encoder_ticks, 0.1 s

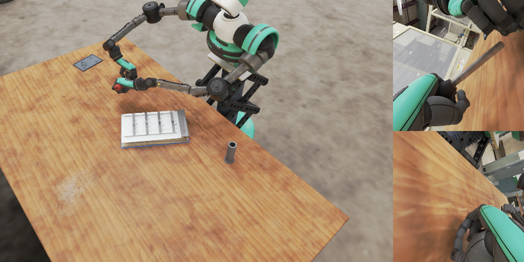R joints 77 60 -77 74 123 -84 -138, 518 -296 7, 29 28 -91, -72 69 -1, 0, tips 18 40 106, 19 52 108, 7 45 66, -10 42 59, -21 40 54. L joints 71 1 -76 62 19 -18 8, 658 -208 48, 65 -23 -73, -23 85 -47, 0, tips 35 -63 103, 20 -37 68, 6 -36 68, -9 -32 64, -22 -30 62. Torso joints 177. Base. Camera 1182 938 1115, -48 -48 -74, -75 66 6
2927,2734,1175,2893,3449,1093,483,0,18,40,106,19,52,108,7,45,66,-10,42,59,-21,40,54,2860,2056,1187,2751,2268,1844,2136,0,35,-63,103,20,-37,68,6,-36,68,-9,-32,64,-22,-30,62,177,0,0,2048

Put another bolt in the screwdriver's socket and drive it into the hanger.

2921,2732,1175,2890,3449,1097,480,0,17,42,105,20,50,106,7,45,66,-10,41,59,-21,40,54,2841,2047,1199,2755,2241,1836,2140,0,35,-65,102,21,-45,55,5,-46,58,-10,-42,54,-22,-39,48,177,0,0,2048
